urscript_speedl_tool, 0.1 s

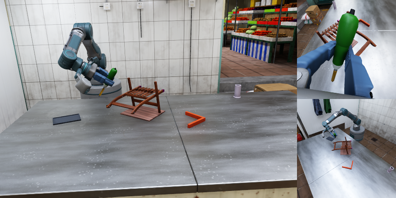R -208 322 1236, 81 56 19, -1 33 -94, 25. Base. Camera 534, -1 32 95, 100 3 0

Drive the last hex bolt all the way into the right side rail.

speedl(in_tool([0.166, -0.098, 0.093, 0.39, 0.40, -0.48]), a=5)
rq_move(255)
set_base([0.000, 0.000, 0.00])
